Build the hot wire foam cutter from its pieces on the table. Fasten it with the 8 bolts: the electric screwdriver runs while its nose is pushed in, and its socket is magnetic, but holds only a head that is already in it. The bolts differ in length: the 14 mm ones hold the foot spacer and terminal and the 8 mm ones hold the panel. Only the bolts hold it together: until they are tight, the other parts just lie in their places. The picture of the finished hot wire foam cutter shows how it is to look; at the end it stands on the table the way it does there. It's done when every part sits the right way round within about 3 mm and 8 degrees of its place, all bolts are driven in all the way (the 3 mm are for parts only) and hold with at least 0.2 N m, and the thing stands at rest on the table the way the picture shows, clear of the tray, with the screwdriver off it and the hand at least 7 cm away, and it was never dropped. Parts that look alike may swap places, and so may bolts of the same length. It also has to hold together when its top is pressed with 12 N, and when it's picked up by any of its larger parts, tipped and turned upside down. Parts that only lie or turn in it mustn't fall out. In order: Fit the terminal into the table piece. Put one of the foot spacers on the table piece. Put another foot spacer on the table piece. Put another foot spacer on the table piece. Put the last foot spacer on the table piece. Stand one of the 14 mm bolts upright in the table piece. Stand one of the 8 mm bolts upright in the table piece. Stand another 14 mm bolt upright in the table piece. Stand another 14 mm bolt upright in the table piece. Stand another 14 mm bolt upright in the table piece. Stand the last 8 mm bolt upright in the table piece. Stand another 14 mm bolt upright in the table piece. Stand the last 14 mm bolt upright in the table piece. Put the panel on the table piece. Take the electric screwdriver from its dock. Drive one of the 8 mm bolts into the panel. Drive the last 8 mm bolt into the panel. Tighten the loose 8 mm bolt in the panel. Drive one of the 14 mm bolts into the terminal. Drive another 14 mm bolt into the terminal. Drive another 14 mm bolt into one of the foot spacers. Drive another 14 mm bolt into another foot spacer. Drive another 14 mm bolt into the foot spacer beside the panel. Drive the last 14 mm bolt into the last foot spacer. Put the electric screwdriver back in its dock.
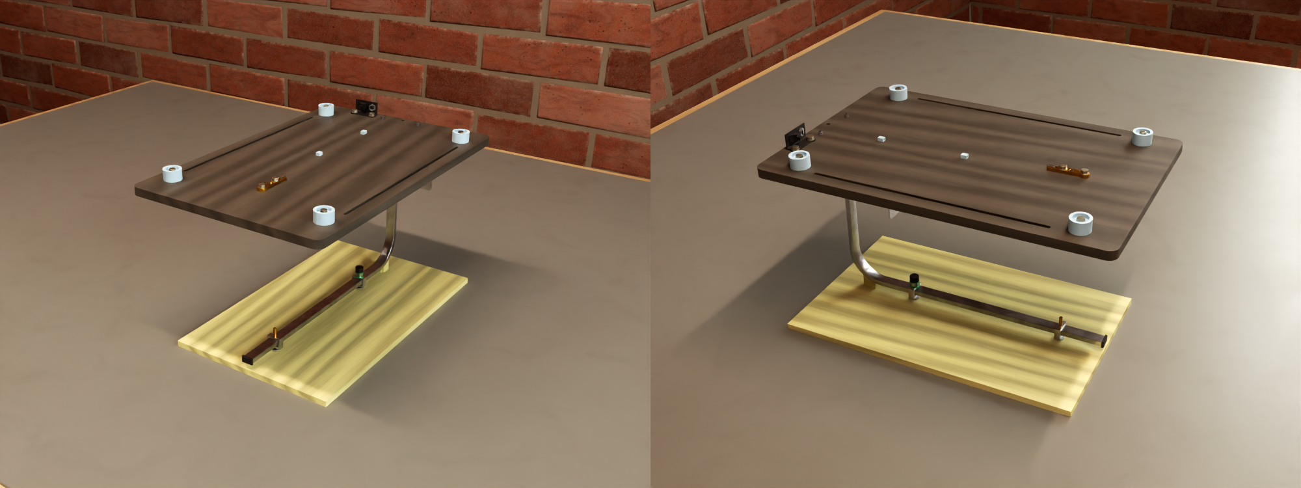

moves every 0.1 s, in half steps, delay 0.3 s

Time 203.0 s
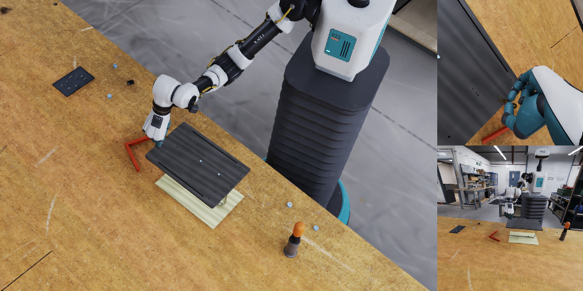C555 R471871520505594535461534414000t518536607i519553608m507544568r490541560l479540555e526847579

R534514500478520520500
R532512501478516516500
R528512499477514514500
R522510500483510512500
R516510498489506507500
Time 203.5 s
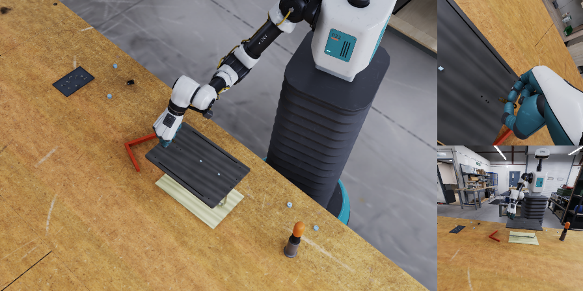C555 R478875520495598521445515418000t518536607i519553608m507544568r490541560l479540555e535855589

R512508499492504505500
R508508497494502503500
R506506499496502502500
Rt500503498
hold
